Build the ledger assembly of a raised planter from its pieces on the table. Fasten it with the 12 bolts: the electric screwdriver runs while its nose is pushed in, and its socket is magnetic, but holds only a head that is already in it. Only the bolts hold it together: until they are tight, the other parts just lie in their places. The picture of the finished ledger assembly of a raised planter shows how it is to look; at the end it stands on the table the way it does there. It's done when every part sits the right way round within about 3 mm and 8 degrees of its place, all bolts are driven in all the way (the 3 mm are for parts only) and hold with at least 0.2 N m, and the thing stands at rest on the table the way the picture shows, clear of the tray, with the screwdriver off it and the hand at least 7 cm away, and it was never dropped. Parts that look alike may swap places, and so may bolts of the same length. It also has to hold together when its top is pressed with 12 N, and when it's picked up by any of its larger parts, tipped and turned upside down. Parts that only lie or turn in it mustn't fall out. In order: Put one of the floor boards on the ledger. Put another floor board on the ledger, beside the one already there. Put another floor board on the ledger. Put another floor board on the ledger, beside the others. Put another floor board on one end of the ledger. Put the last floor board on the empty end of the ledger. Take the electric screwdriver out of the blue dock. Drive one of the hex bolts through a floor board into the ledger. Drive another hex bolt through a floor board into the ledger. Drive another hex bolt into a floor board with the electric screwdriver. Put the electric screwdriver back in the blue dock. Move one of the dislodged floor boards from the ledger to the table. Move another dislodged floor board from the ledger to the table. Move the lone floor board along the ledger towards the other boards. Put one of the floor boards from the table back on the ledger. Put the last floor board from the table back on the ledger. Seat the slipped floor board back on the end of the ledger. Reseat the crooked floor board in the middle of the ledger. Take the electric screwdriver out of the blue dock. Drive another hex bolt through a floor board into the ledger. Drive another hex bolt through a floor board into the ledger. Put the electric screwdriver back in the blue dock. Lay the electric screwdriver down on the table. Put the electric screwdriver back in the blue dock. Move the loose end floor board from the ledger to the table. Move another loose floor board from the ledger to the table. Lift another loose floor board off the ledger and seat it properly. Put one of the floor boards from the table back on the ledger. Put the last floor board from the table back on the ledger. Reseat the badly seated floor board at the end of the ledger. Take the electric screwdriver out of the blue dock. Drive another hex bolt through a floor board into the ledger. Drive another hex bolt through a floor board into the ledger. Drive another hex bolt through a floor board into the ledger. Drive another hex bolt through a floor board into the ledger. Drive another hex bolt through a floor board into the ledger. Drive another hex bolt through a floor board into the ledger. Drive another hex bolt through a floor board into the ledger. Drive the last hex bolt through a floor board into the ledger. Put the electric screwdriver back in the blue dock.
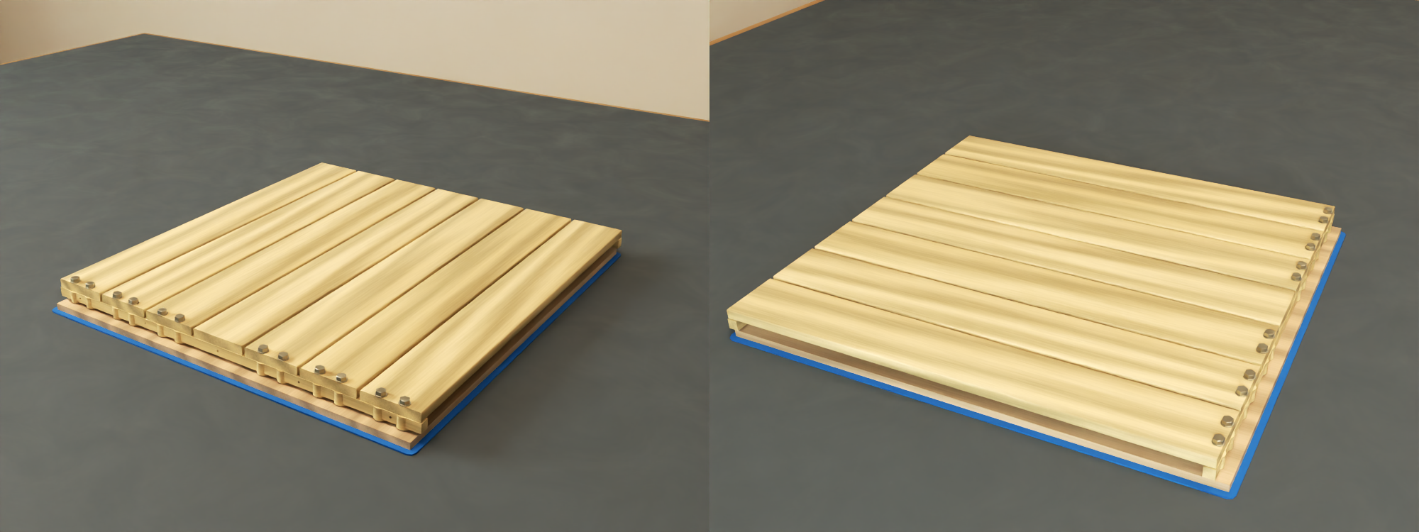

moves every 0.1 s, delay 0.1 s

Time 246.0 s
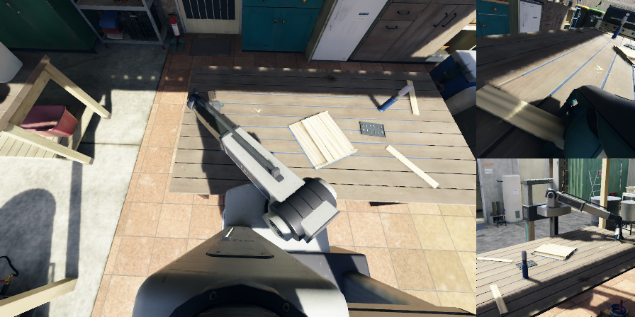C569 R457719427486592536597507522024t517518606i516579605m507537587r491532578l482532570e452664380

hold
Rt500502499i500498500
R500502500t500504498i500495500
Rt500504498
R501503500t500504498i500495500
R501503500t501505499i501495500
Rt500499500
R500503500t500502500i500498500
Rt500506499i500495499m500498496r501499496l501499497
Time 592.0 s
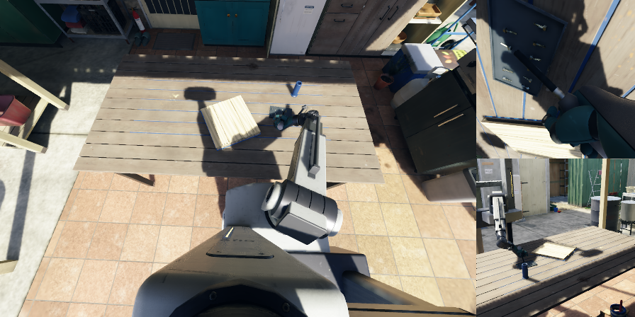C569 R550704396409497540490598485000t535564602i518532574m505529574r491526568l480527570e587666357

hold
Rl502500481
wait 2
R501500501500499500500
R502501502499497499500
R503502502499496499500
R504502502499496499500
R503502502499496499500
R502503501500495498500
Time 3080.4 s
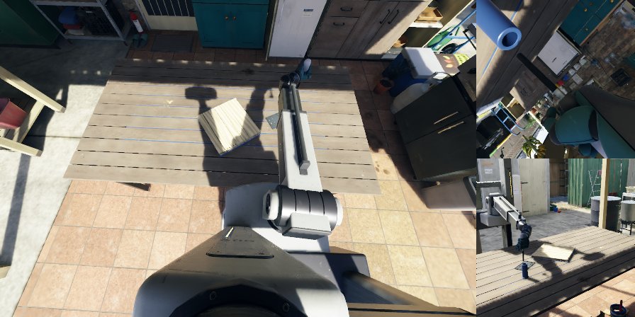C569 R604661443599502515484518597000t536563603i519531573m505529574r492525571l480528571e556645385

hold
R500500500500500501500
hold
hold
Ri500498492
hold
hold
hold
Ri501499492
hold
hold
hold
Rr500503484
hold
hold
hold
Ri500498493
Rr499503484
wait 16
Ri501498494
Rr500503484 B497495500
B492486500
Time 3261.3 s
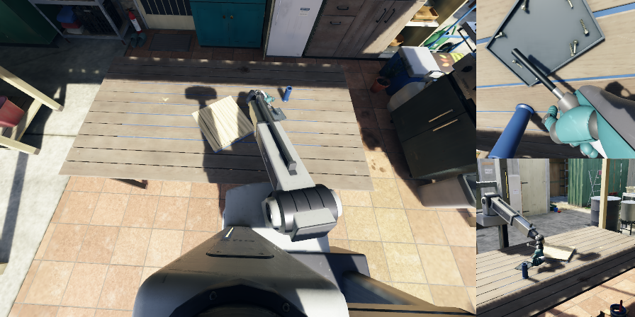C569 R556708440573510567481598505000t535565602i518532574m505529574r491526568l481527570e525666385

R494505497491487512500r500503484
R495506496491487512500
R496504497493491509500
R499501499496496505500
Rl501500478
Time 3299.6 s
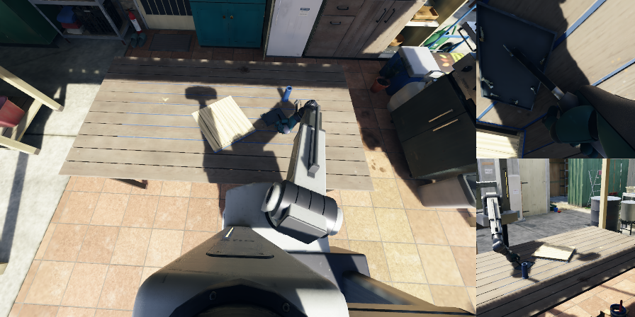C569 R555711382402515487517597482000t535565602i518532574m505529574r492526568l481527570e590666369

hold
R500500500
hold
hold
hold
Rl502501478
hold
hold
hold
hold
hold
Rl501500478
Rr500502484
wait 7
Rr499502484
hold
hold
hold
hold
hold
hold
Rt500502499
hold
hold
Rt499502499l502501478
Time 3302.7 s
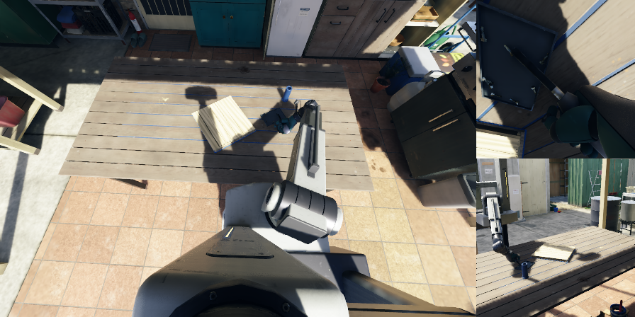C569 R554711383402515487517597482000t535565602i518532574m505529574r492526568l481527569e590666370

hold
Rr500502484
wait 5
Rl501500478
hold
Rt498502499
hold
hold
hold
hold
R502498500
R502494500
R501491501
R500493501
hold
hold
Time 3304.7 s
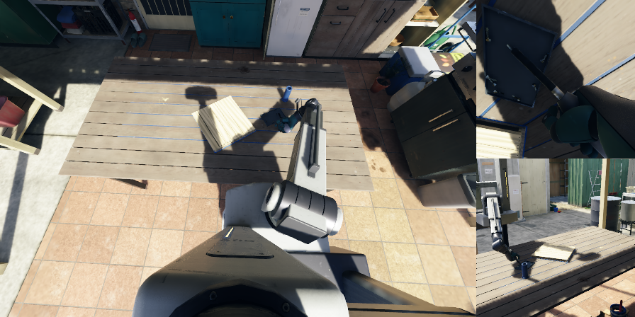C569 R555709383402515487517597482000t535565602i518532574m505529574r492526568l481527569e590664369

hold
hold
hold
Rt499501499
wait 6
Rt499502500l502501478
hold
hold
Rt499502499r499502484
hold
hold
hold
hold
Rl501500479
R500498501499502500500t499502498
R497492503496505503500
R493486505493509505500
R491484507491512506500
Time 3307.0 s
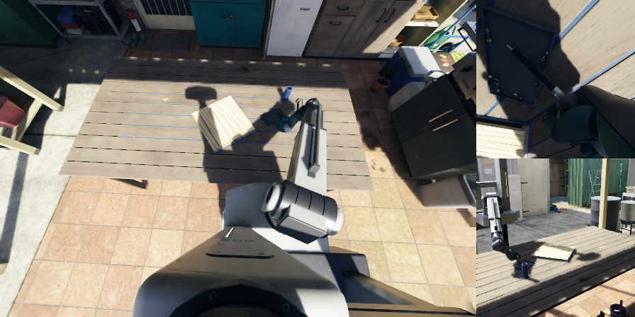C569 R553705384401509495510596474000t535566601i518532574m505529574r491526568l481527570e591663369

R492483508491514507500
R494484508490514508500
R495485508490514508500r500502484
R495486508490514508500
R495487509490513508500
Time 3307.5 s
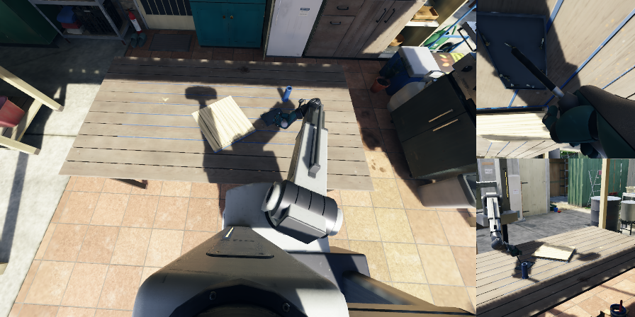C569 R549696389402496521487589457000t535566601i518532574m505529574r492526568l481527570e591662367

R496487510490513508500
R497487511491514508500t499501500l502501478
R498488511491514508500
R499489511490514508500
R501490511490514508500
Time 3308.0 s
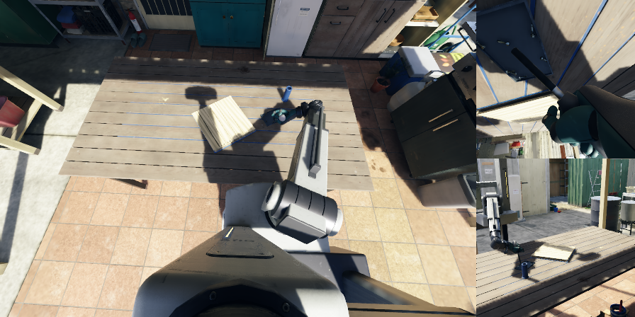C569 R548690396411489544464578449000t535565602i518532574m505529574r492526568l481527569e592662364

R502491512490514508500
R503493512490514508500
R505494512490513508500t499502499l501500478
R506495512490513508500
R506495512490514507500
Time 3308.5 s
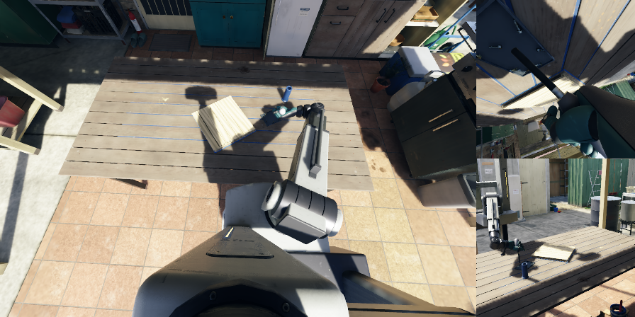C569 R551686404429487570438559448000t535565602i518532574m505529574r492526568l481527569e592663361

R506496512490514507500
R507496512490514508500
R508498512490514508500
R509500512490514507500
R509501512490514507500
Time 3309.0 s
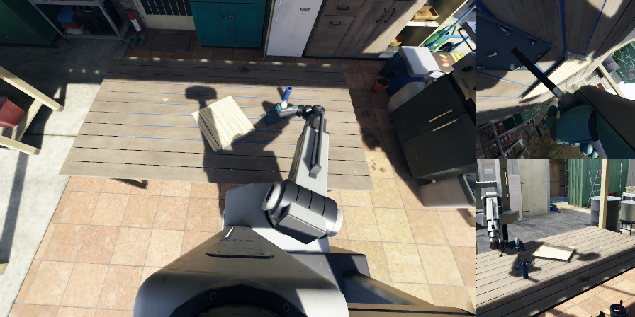C569 R556685411451493587418539458000t535565602i518532574m505529574r492526568l481527569e592664358

R510502512490514508500
R512504511490514508500
R514506511490514507500
R513508510491513507500
R511509507493510505500
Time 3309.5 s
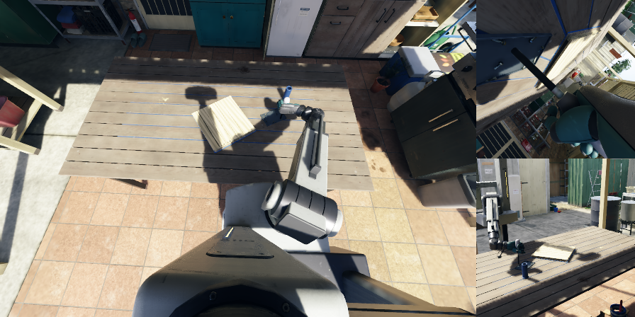C569 R562688416473503596406522473000t535565602i518532574m505529574r492526568l481527569e591666356

R507506504495506503500
hold
hold
hold
hold
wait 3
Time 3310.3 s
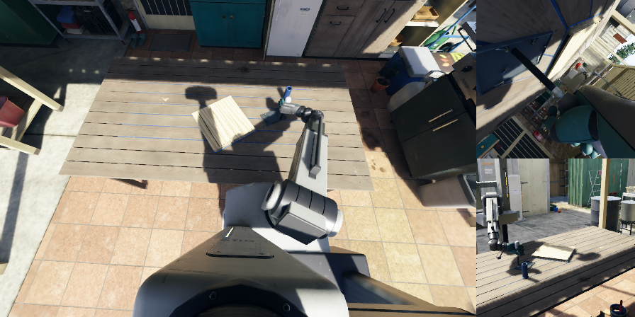C569 R564689417478506597404518477000t535566601i518532574m505529574r492526568l481527569e591667355

hold
hold
hold
hold
Rt498502499
hold
hold
Rt499502499
hold
hold
hold
Rl502501478
hold
hold
hold
hold
Rr499502484
hold
Rl501500479
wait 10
Rt499503498r500503484
hold
hold
R500500500t499502499
R498501499
R497501497
R497501498r500502484
hold
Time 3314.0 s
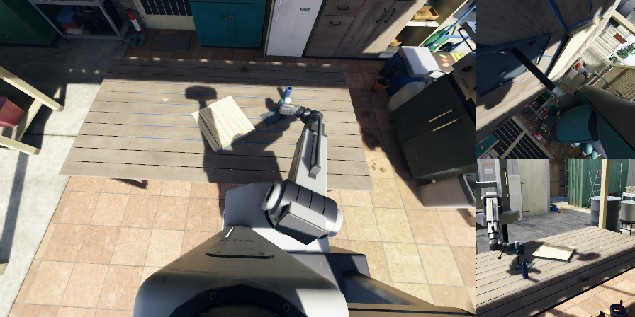C569 R563690416478506597404518477000t535566602i518532574m505529574r492526568l481527569e590667354

R500501501
R501501500
Rr499502484
R500501500l502501478
hold
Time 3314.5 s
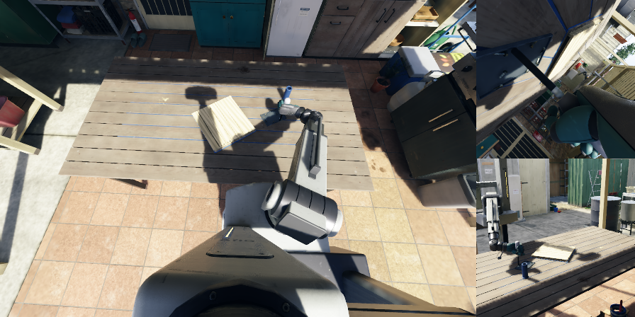C569 R563690416478506597404518477000t535566602i518532574m505529574r492526568l481527569e590668354

R499502501
Rt499501499
R500501500
hold
R501501500l501500479
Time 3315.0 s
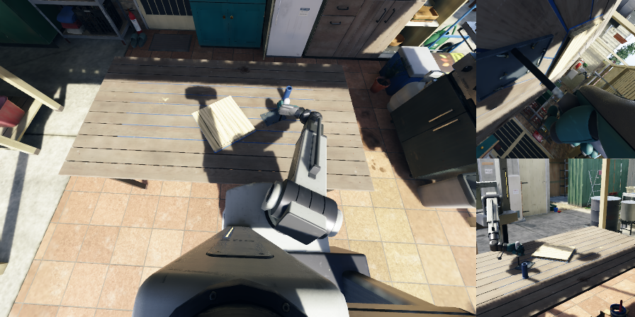C569 R563691416478506597404518477000t535565601i518532574m505529574r491526568l481527569e590668354

hold
R500500501
R500500501
Rt499502500
hold
hold
hold
hold
Rr500502484
hold
hold
Rt499502498
hold
hold
hold
Rl502501478
hold
hold
hold
hold
hold
hold
hold
Rt499501500
Rl501500479
hold
hold
hold
Rt499502499
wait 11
Rl502501478
hold
hold
hold
R501499500
R501498500
R500498502
R500499503l501500479
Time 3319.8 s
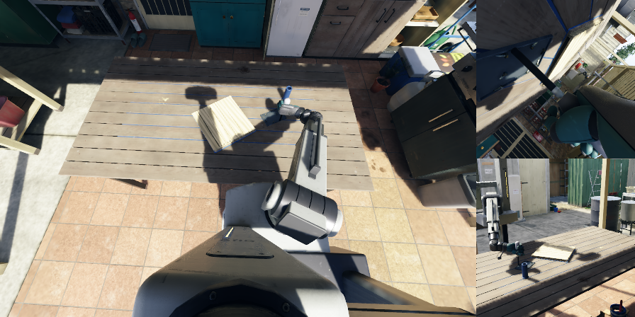C569 R563691416478506597404518477000t535565602i518532574m505529574r492526568l481527569e590668354

R500499503
R499499503
R499500503
R499500503
R500500502
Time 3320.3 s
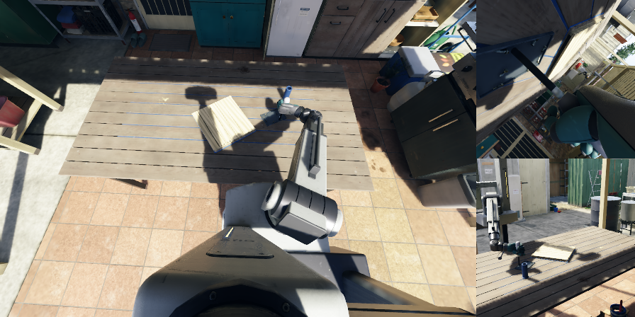C569 R563691418478506597404518477000t535565602i518532574m505529574r492526568l481527569e590668355

R501500502
R503500502
R504500502
R504500501t499503499
R503501501
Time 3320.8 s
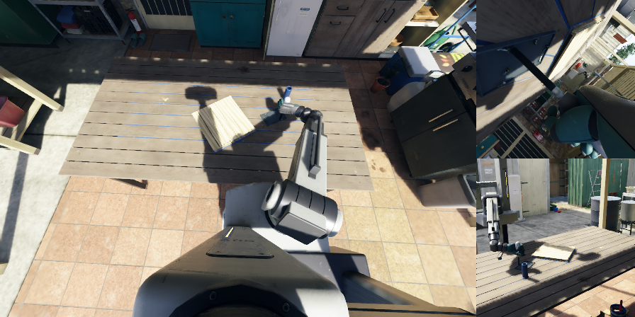C569 R564691418477506597404518477000t535565602i518532574m505529574r492526568l481527569e591668356

R504501502
R504500502
R504499501
R503499501t498502498
R502500501
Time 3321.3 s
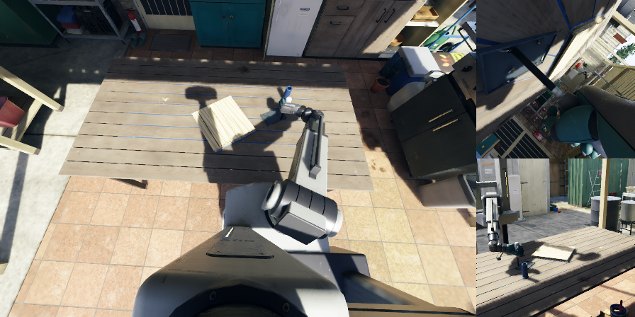C569 R566691419477506597404518477000t535566602i518532574m505529574r492526568l481527569e593668357

hold
hold
Rl502501478
hold
Rr499502484
hold
Rl501500478
hold
hold
hold
Rt499501500
hold
hold
hold
hold
hold
hold
Rr500503484
hold
hold
hold
Rt499502499
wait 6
Rr499502484
hold
hold
Rl502501478
hold
hold
Rr500502484
hold
hold
hold
hold
Rl501500479
hold
hold
R500499500t500502498
R499498500
R499497499
R503496496500500499500
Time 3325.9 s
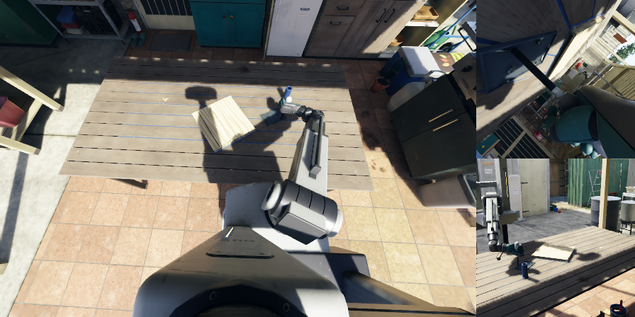C569 R566690419478506597404518477000t536566601i518532574m505529574r492526568l481527569e593668356

R507495494
Rt499501500
R502499500
hold
R500500500
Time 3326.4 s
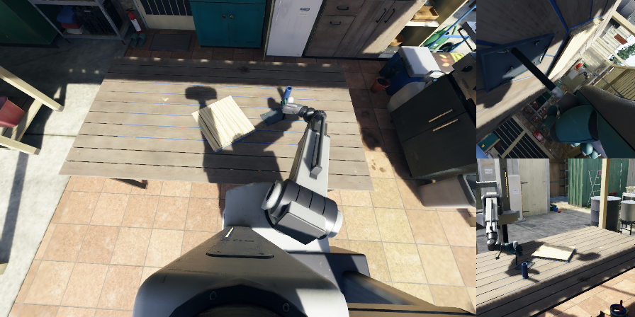C569 R568689417478505597405519477000t536565601i518532574m505529574r492526568l481527569e594666355

Rr499502484
Rt498501500
hold
hold
hold
Rt499502499
Rl502501478
hold
hold
hold
hold
Rr500502484l501500478
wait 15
R500501501
R501503502
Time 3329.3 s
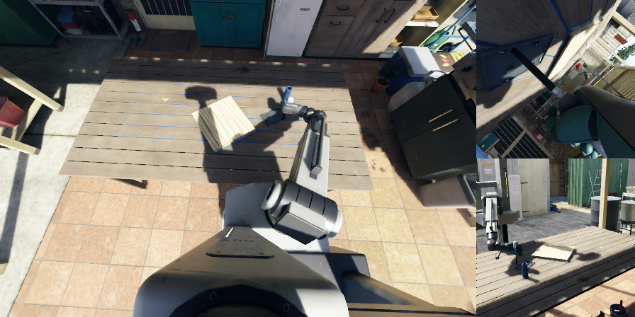C569 R567689417478505597405519477000t535565602i518532574m505529574r492526568l481527569e594667355

R501504502l502501478
hold
R500501500
R500501500t499503498
R501501500
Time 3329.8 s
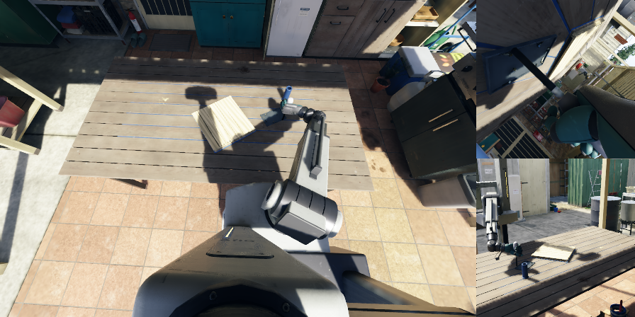C569 R568691417478505597405519477000t535565602i518532574m505529574r492526568l481528569e594668355

hold
R501501501t499502499
R500501501
R500501501r499502484l501500479
R500501501
R500500501500500500500
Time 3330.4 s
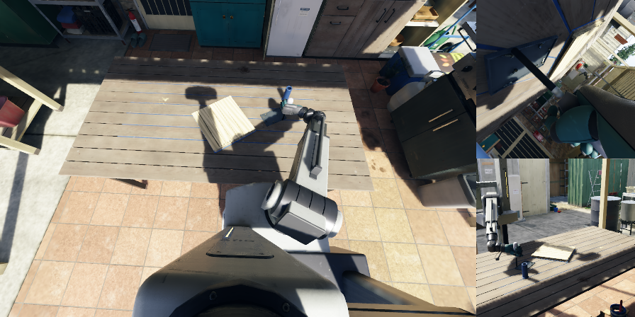C569 R568691417478505597405519477000t535566601i518532574m505529574r491526568l481527569e594668355

hold
hold
hold
hold
hold
Rt499501499
hold
hold
hold
Rt499502500
hold
Rr500502484
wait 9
Rt498502498
Rl502501478
hold
Rt499502499
hold
Rl501500478
hold
hold
hold
hold
hold
hold
Rr500502485
hold
R500499501
R500499502
R500499503
R499499503
R499499503r499502485
R499500503
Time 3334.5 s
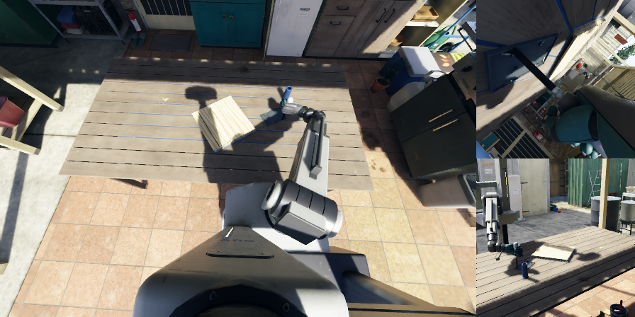C569 R567691418478505597405519477000t535565601i518532574m505529574r492526568l481527569e594668356

Rt499501500
R500500502
hold
R500500502
R499500502t499502499
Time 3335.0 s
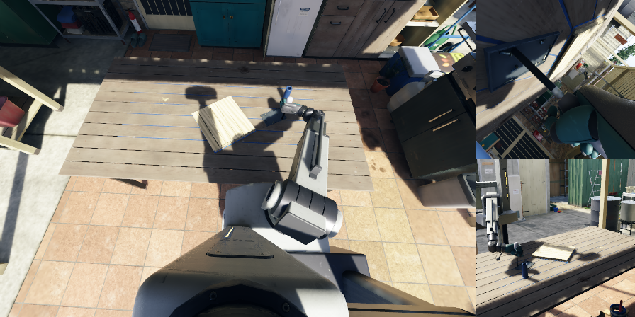C569 R567691419478505597405519477000t535565602i518532574m505529574r492526568l481527569e594668357

R499499503l502501478
hold
R500500502
hold
R500500502
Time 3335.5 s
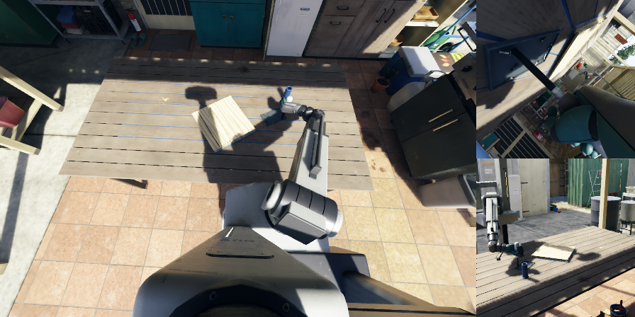C569 R567691420478505597405519477000t535565602i518532574m505529574r492526568l481528569e594668358

R501500502
R501500502
R501500502
R500500502l501500478
R500500502
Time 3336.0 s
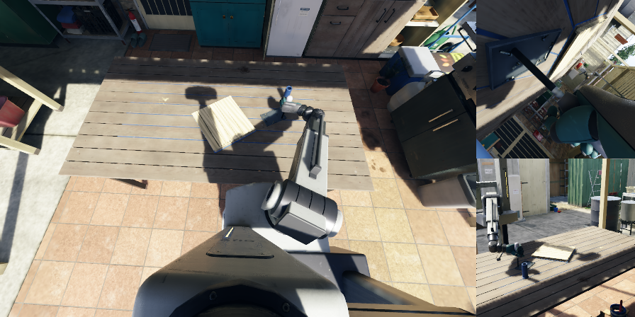C569 R567691421478505597405519477000t535565602i518532574m505529574r492526568l481527569e594668359

R500499503t499502498
hold
R500500502
R500500502t499502499r500502484
hold
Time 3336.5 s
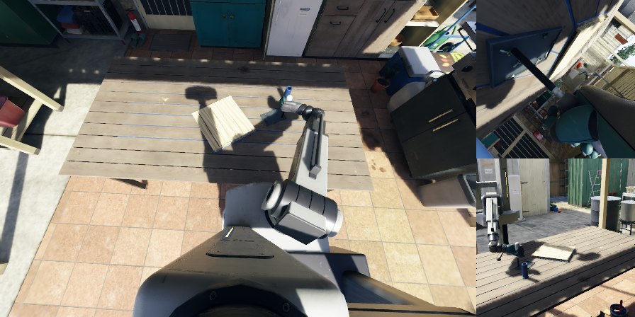C569 R567691422478505597405519477000t535566601i518532574m505529574r491526568l481527569e594668360

hold
hold
hold
Rt499502500
hold
hold
Rt499502499
hold
hold
hold
hold
hold
hold
Rt499502498
Rl502501478
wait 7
R500501500t499501500r499502485l501500479
R500502500
R500502501
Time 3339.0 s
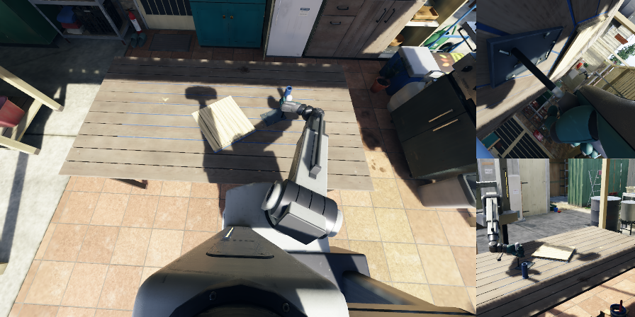C569 R567691422478505597405519477000t535565602i518532574m505529574r492526568l481527569e594669360

R501501501
R502500501
R503500502
R502500503
R501499503
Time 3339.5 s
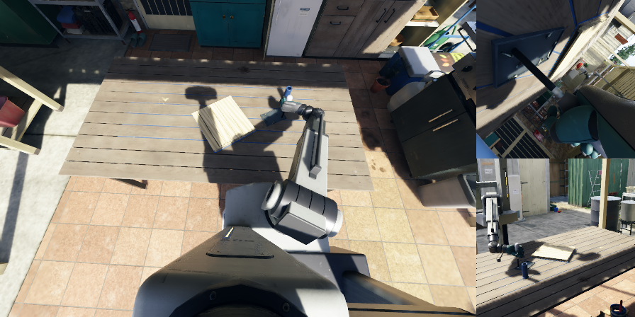C569 R568691423478505597405519477000t535565602i518532574m505529574r491526568l481527569e595669360

R500499504
R500500504
R501501504
R501500503
hold
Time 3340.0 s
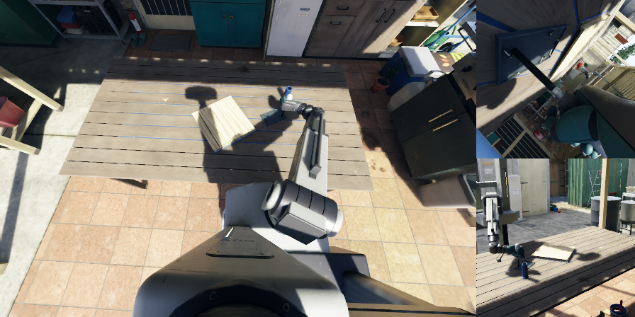C569 R568691424478505597405519477000t535565602i518532574m505529574r491526568l481527569e595669362

hold
hold
hold
hold
Rr500502484
hold
hold
Rt498502499
hold
hold
hold
Rt499502499
hold
hold
hold
hold
Rl501500478
hold
hold
Rl502501478
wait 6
Rl501500478
hold
hold
hold
Rr499502485
Rt499502498
hold
hold
Rt499502499
hold
hold
Rt499502500
hold
hold
Rt499502499
hold
R499499500
R499496499
R500492499
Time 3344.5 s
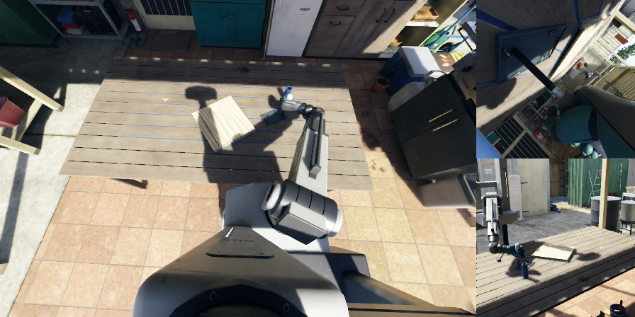C569 R568691424478505597405519477000t535565602i518532574m505529574r491526568l481527569e594669362

R499488499500499498500r500502485
R496484498502498496500
R491483495505497492500
R485485491508497488500
R483486488510496486500
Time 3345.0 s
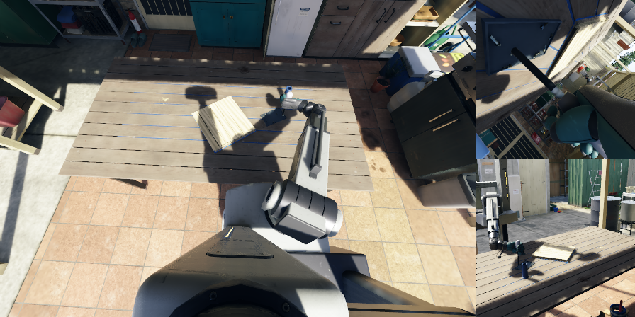C569 R565684422475501597407529476000t535565602i518532574m505529574r492526568l481527569e591661359

R484486487511495486500
R485487487511494486500
R486488487510494486500
R487490487510494486500l502501478
R487493486510494486500
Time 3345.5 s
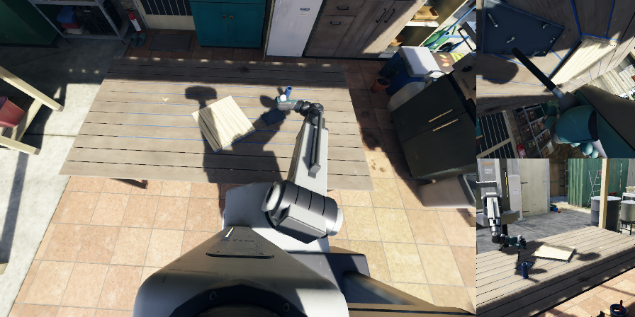C569 R556676415464490593421557476000t535565602i518532574m505529574r492526568l481527569e584653352

R487495487510494486500t499502498
R488495488510493486500
R490496489510493486500
R492497490510493487500
R493498491510493487500
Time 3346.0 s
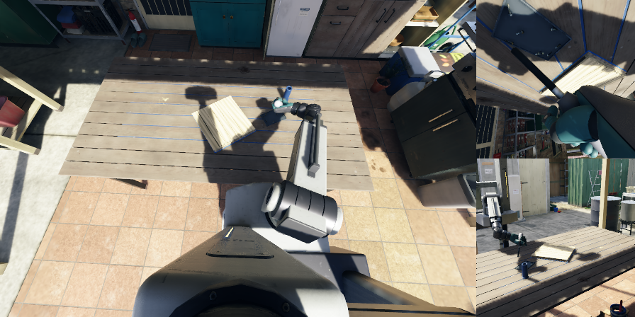C569 R549674407450482585442580482000t535566601i518532574m505529574r492526568l481528569e579649346

R494500492510492486500
R495502493510492486500t499501500l501500479
R497503494510492487500
R499504494510492487500
R501505494510492487500
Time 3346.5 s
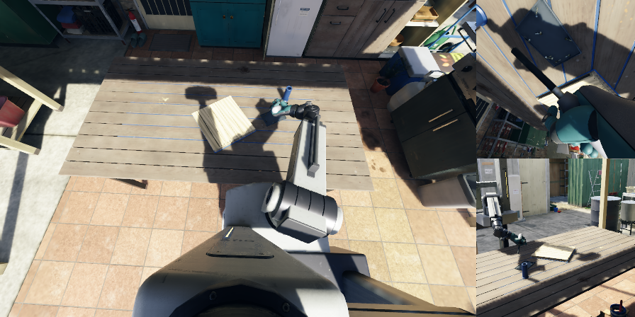C569 R545675402432481571469595495000t535565602i518532574m505529574r492526568l481527569e577648344

R502506493510492487500
R502508493510491487500
R502510493510491487500
R503512492509491487500
R504512491509491487500
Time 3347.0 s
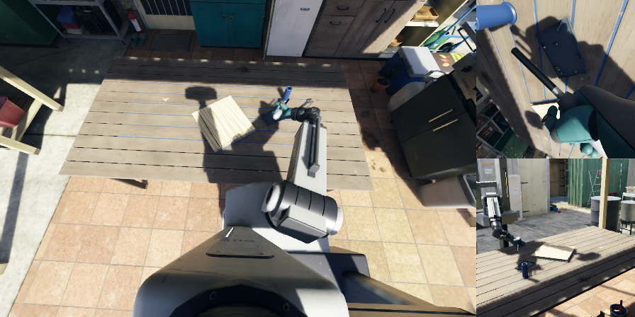C569 R546680397418487555491599511000t535565602i518532574m505529574r492526568l481527569e579650342

R506513490510490487500
R506513490510490488500
R507514490509490488500r499502484
R508514490509490487500
R509516490509490487500
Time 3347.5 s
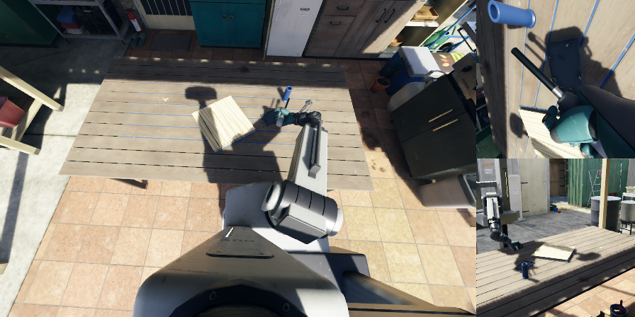C569 R549687391408497539508596528000t535565602i518532574m505529574r492526568l481527569e582654340

R509516490509490488500
R510515491509489488500
R512513494509489487500
R513513496509489487500
R514513497509489488500
